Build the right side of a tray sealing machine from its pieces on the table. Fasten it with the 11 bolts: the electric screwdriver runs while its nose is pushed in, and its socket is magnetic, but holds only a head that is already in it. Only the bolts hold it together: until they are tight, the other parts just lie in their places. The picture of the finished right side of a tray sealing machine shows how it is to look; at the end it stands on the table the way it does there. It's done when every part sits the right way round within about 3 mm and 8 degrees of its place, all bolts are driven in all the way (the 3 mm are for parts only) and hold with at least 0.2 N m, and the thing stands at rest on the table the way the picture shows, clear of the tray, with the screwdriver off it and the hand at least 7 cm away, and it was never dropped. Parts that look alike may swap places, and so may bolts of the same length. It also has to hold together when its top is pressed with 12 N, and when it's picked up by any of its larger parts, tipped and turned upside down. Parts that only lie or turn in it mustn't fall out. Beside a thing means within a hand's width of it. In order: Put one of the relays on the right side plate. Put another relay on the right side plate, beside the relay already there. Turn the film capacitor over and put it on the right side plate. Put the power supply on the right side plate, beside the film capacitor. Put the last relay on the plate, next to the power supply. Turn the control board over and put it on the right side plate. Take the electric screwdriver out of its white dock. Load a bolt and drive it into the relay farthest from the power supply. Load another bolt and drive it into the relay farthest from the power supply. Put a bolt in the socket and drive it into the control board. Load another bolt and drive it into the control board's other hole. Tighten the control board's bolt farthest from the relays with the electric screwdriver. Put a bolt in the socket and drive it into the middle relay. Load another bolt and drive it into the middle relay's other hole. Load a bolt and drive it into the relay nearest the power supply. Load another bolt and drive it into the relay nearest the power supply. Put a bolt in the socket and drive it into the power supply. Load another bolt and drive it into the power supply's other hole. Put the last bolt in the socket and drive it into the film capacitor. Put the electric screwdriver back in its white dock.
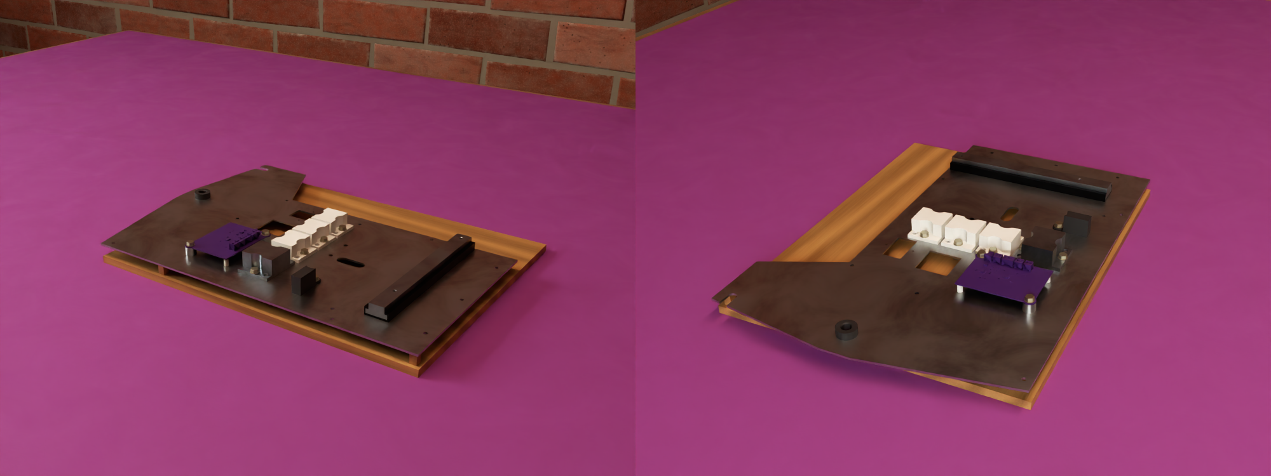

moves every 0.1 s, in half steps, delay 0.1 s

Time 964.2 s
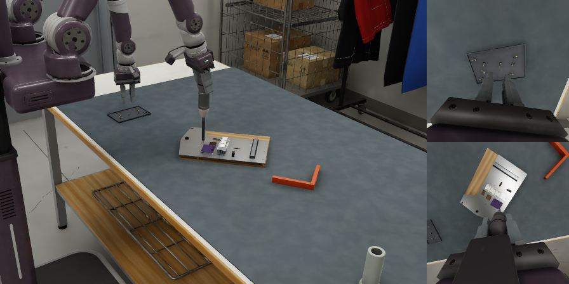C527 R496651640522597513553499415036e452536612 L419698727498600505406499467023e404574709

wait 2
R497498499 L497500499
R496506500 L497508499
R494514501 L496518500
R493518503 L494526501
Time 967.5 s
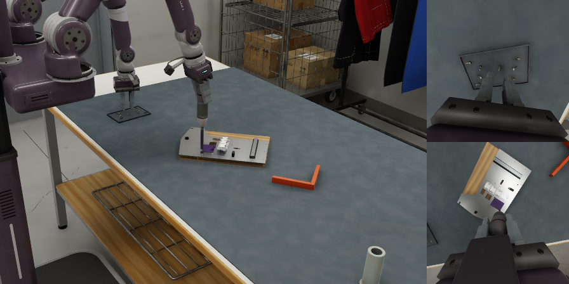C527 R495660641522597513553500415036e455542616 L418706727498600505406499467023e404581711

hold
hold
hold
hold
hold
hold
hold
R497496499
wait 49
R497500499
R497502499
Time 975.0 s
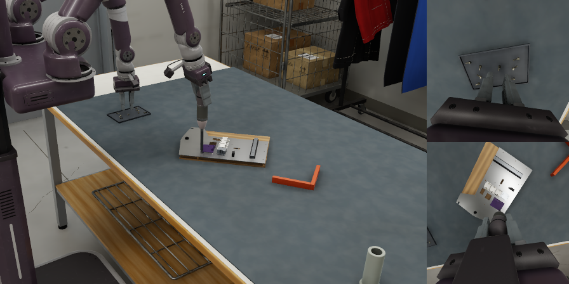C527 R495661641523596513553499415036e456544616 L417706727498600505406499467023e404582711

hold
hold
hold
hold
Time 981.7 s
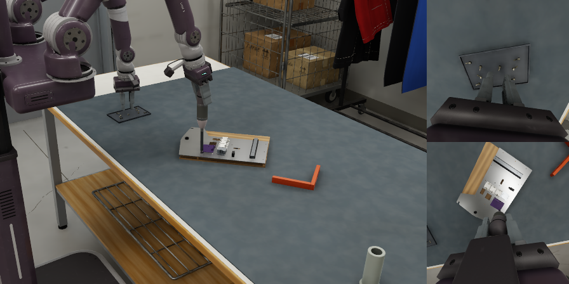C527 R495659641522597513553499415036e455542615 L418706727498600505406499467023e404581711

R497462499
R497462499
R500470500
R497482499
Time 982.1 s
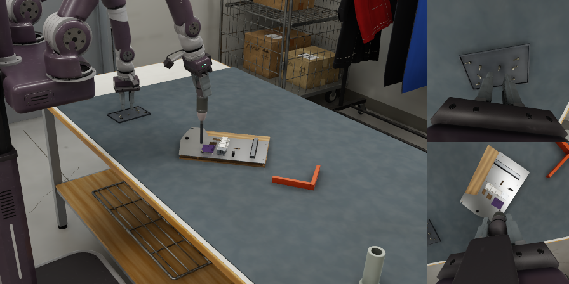C527 R495653641523597513553499415036e452538614 L417706727498600505406499467023e404581711

R499490498
hold
hold
R497496499
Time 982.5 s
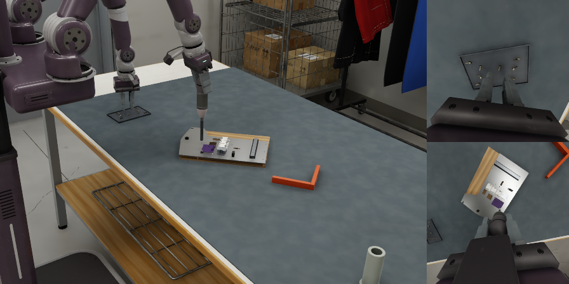C527 R495651641522597513553499415036e451536613 L418706727498600505406499467023e404581711

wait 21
L499498498500502500486
L498502496
L499508494500504500500
L500510496500506500500
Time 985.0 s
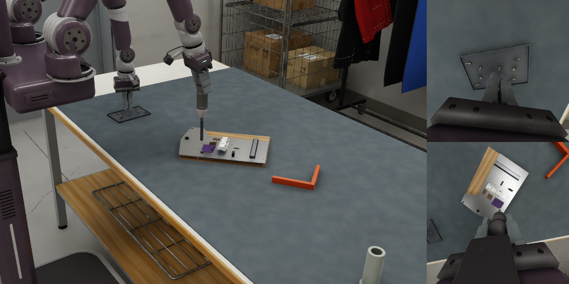C527 R495651641522597513553499415036e451536613 L418706727498600505405499467009e404582711

L500508496500506500500
L500508496499506498500
L498508496501506497500
L497510499
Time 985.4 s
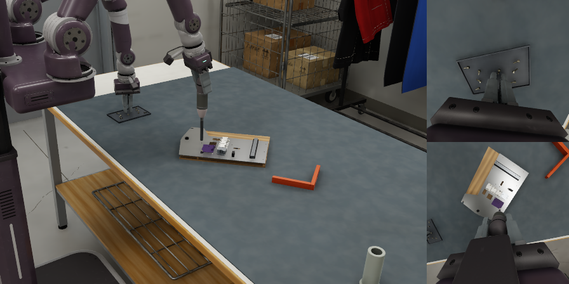C527 R495651641522597513553499415036e451536613 L418708726498600504404499472009e405584711

L498508501500500500500
L497508499
L499506498
hold
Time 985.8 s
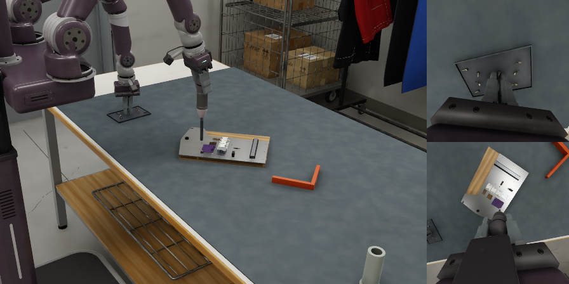C527 R495651641522597513553499415036e451536613 L418711726498600504404500473009e405586711

L497498499500500500491
hold
hold
hold
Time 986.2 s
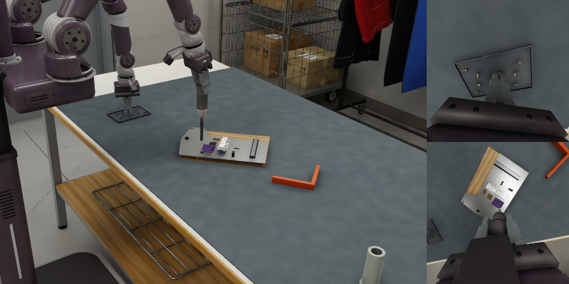C527 R495651641522597513553499415036e451537613 L418711726498600504404499473002e405586711

hold
hold
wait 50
L499496498
L499482498
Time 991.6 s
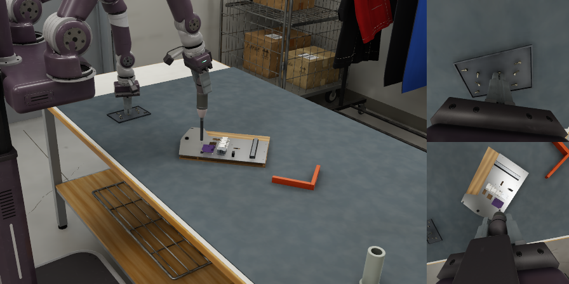C527 R495651641522597513553499415036e451536613 L418711726498600504404499473002e405586711

L498464496
R487494501504496505500 L499444494499498498500
R478490506509494509500 L501430488497498497500
R478488506510492508500 L509448476490496493500
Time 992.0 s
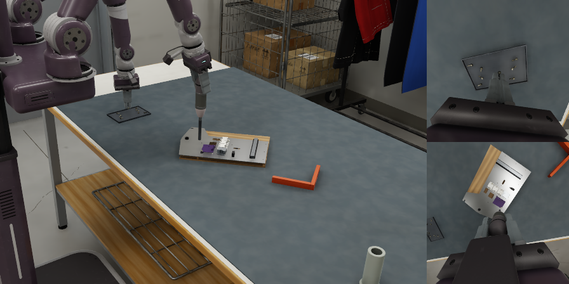C527 R493651642520597516555502416036e451536613 L418702725500600504404501472002e404579710

R480490505510492507500 L516478464484490490500
R483494506510492507500 L521496460483488488500
R480492505510492507500 L525498460483490486500
R480488505510494508500 L526496457482490484500
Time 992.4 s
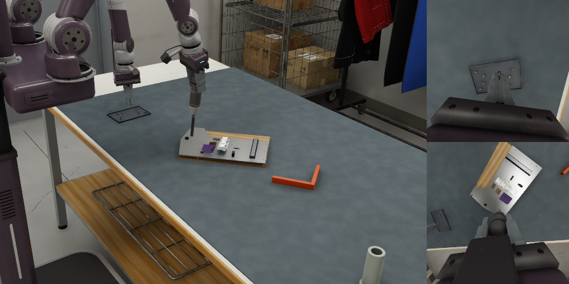C527 R489650643512596525560513421036e449536610 L423697717508599492407505464002e403573708

R470488507515490513500 L535494438473484479500
R461486511520486515500e502500486 L550496413461476472500
R456484514525484515500 L561494397453474469500
R455484516525482517500 L562490395451474470500
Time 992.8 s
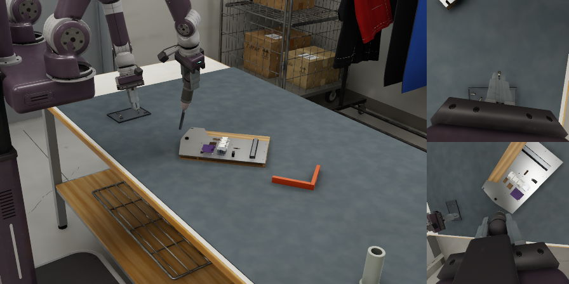C527 R483648646501593536564527428036e449536607 L431697702524593474414509450002e400576704

R457488522525484515500 L561490397450476472500
R456496525518488511500 L558490405451478474500
R460504527512494508500 L550498418460482479500
R467510528506496504500 L539506431472488487500
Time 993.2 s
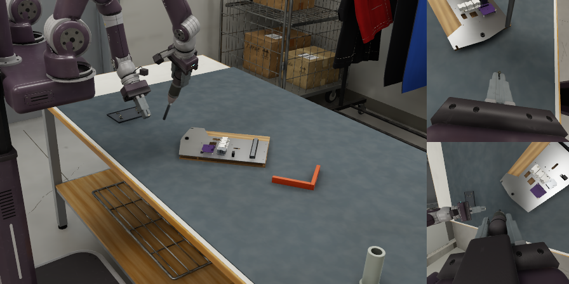C527 R474647651488586550567544440036e449537605 L444695681546574450425503434002e401585699

R473512523 L526510451485494491500
R481508515 L513512470
R488502508 L503508483
R494498501
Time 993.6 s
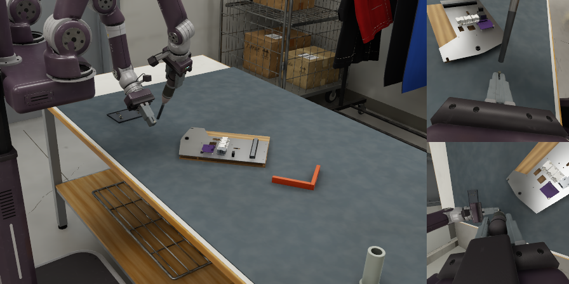C527 R469650656487585551567545442036e448540609 L450698672551566446428500431002e405592694

hold
R497496499501500502500
hold
hold
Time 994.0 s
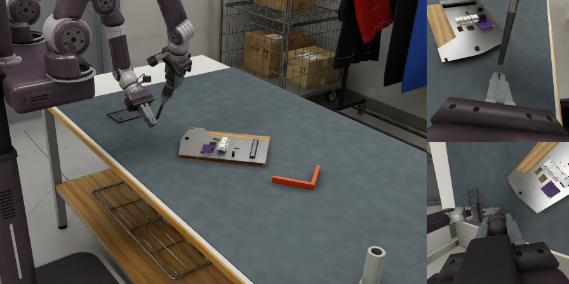C527 R469650656486585551567546442036e449540609 L450698672552566446428500431002e405592694

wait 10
R497498499
R494502501
R490506502
R490508502
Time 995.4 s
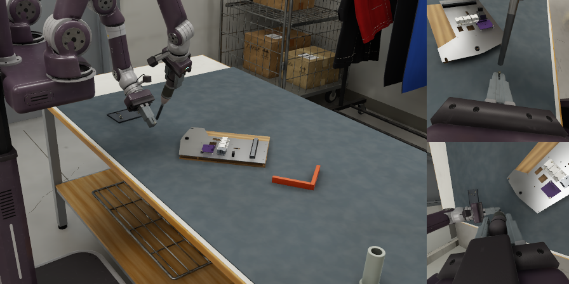C527 R469650656486585551567546442036e449540609 L450698672552566446428500431002e405592694

R492508502
R492506502
R495504503
R496502502
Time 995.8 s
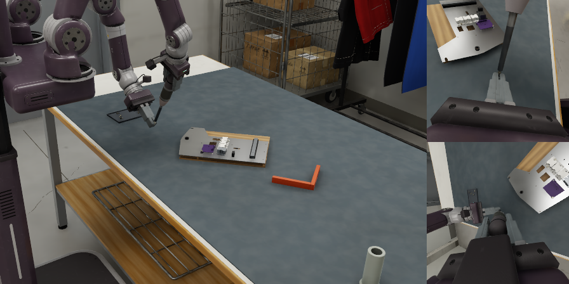C527 R467653657486585551567546442036e449542610 L450698672552566446428500431002e405592694

R496500500
hold
hold
L499496498
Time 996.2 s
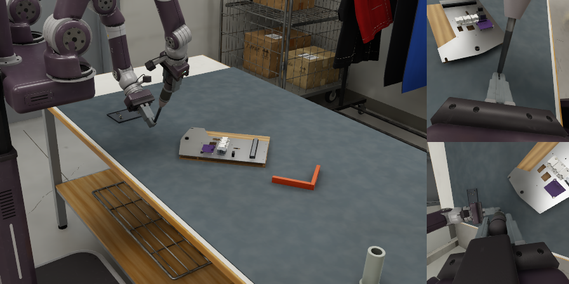C527 R467654657486585551567546442036e449542611 L450698672552566446428500431002e405592694

hold
hold
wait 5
R497500499
R498502501
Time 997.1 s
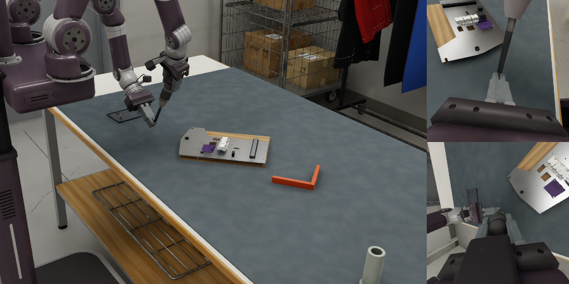C527 R467653657486585551567546442036e449542611 L450698671551567446428500431002e405592694

R496504502
R495506503 L500496500497500499500
R495506503
R495506503 L499494498
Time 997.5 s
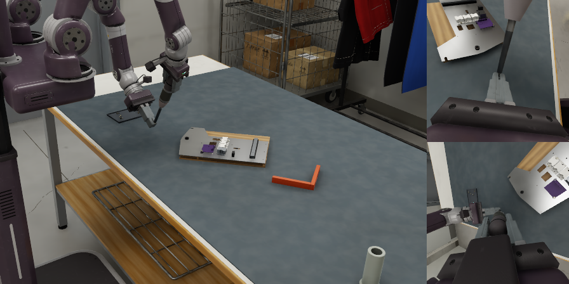C527 R467655657486585551567546442036e449543611 L450698672551567446428499431001e405593694

hold
hold
hold
hold
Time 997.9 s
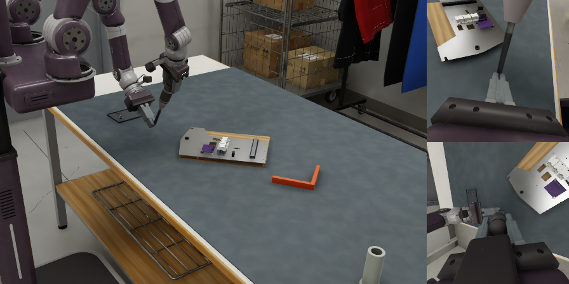C527 R467655657486585550567545442036e449543611 L449698672551567446428499431002e405593694

R497498499
R497494499
R497494499
hold
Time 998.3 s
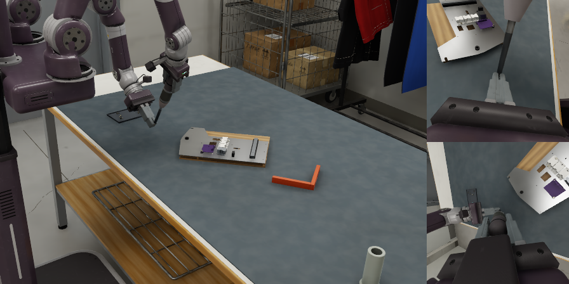C527 R467654657486585551567545442036e449543611 L450698672551566446428499431002e405593694

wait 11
R496500502
R495502503
R495504503
R495504503
R495504503
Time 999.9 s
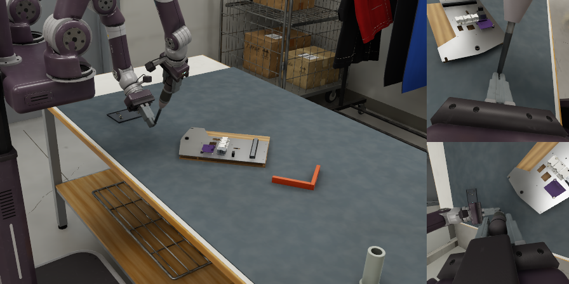C527 R467655657486585550567545442036e449543611 L450698672551566446428499431002e405593694

R495502503
hold
R494500501
R496498500
R497496499
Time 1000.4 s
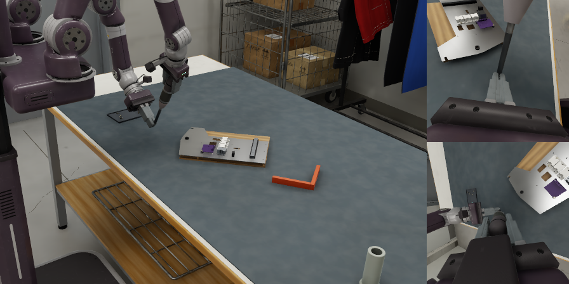C527 R467655657486585550567545441036e449543611 L449698672551567446428499431002e405593694

R497496499
hold
R496498500
hold
hold
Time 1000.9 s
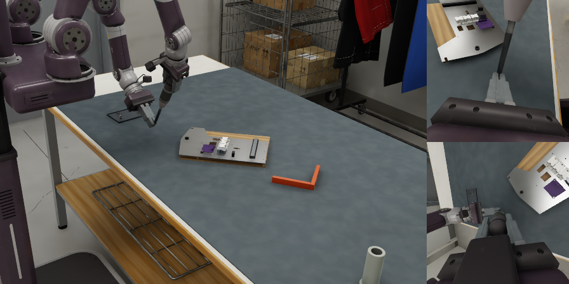C527 R467654657487585551567545442036e449543611 L450698672551566446428499431002e405593694

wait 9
R499492498
R501480493
R503474492
R506472493 L495500498499500498500
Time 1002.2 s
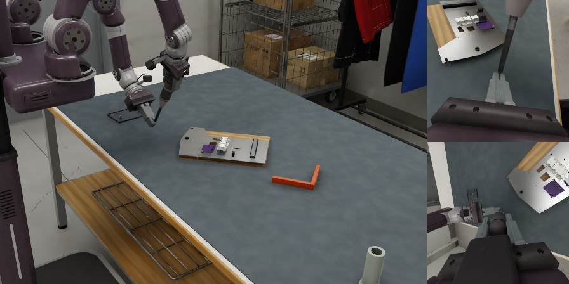C527 R467652656486585551567546442036e448541610 L450697672552566445428499431002e405592694

R505480496502502499500
hold
R497496499
hold
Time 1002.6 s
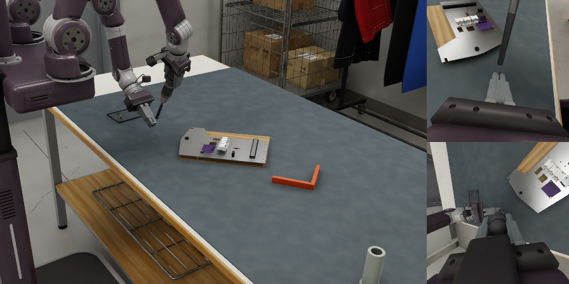C527 R468649656487585551567546441036e448539609 L449698671552565445428499431002e404593695

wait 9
R495504498
R493510499
R492512502
R493510503
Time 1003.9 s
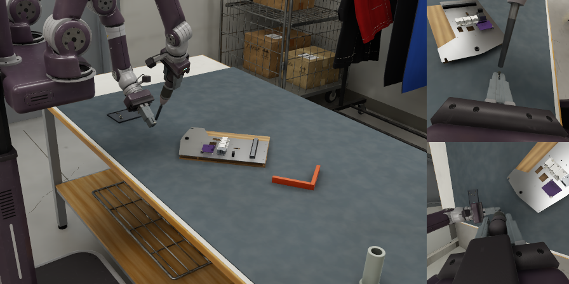C527 R468651656487585551567546441036e448541609 L449698671552565445428500431002e404593695

R495508503
R496502502
R497500499
R497498499
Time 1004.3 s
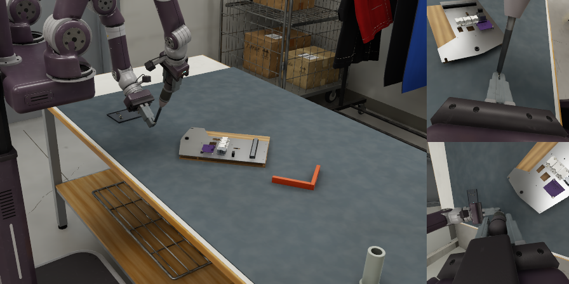C527 R467653657487585551567546441036e449542610 L449698671552565445428499431002e404593695

hold
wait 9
R499494498
hold
R498496496
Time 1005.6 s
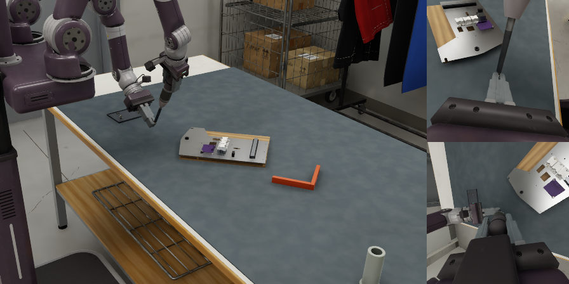C527 R467653657487585551567546441036e449542610 L449698671552565445428499431002e404593695

R497498497
R496500500
R496500500
hold
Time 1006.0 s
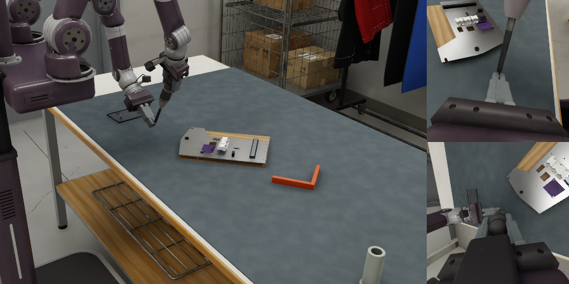C527 R467654657487585551567546441036e449543610 L449698671552565445428499431002e404593695

hold
hold
L500496500
hold
hold
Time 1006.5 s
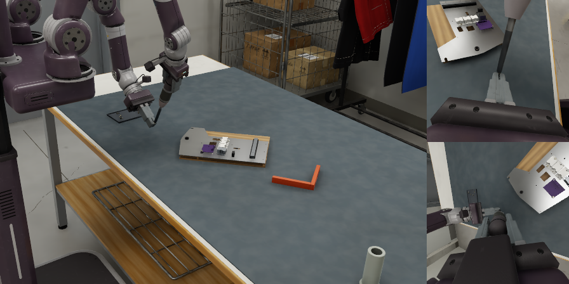C527 R467654656487585551567546441036e449543610 L450698672552565445428500431002e404593695

hold
L497498499
hold
R497498499
R496498500
R496500500
R494502501
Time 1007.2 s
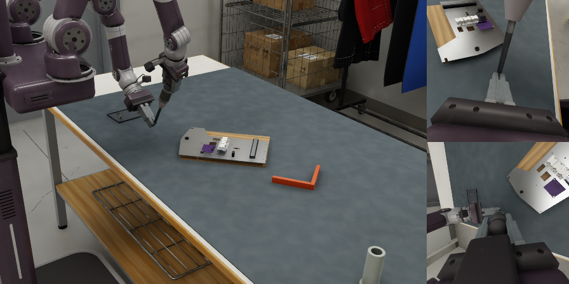C527 R466654657487585551567546441036e449543610 L449698672552565445428499431002e404593695

R494504501
R495504503
R495504503
R496502500
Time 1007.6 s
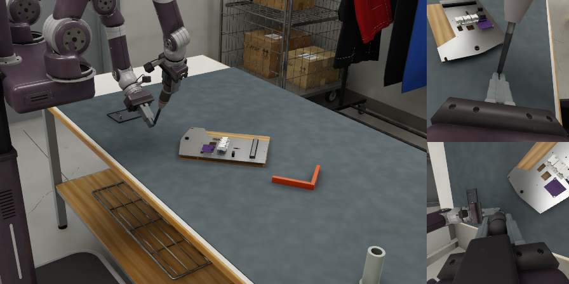C527 R466655657487585551567546441036e449543611 L449698672552566445428499431002e404593695

hold
hold
R496500500
R497496497
hold
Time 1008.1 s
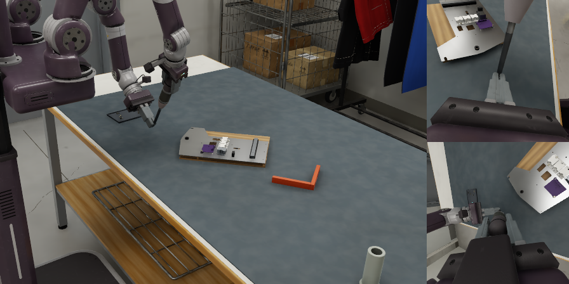C527 R466655657487585551567546441036e449543610 L449698672552566445428499431002e404593695

hold
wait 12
R496502500
R495504503
R495506503
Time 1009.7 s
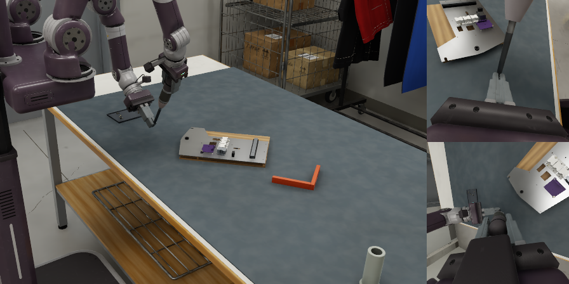C527 R466655657487585552567546441036e449543610 L449698672552566445428499431002e404593695

hold
R494504501
hold
hold
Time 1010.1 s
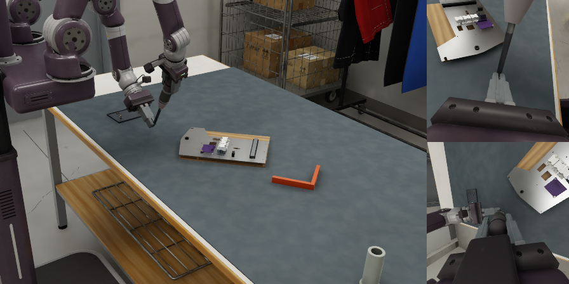C527 R466655657487585551567546441036e449544611 L449698672552566445428499431002e404593695

R496500500
R497496499
R499496498
R499496498
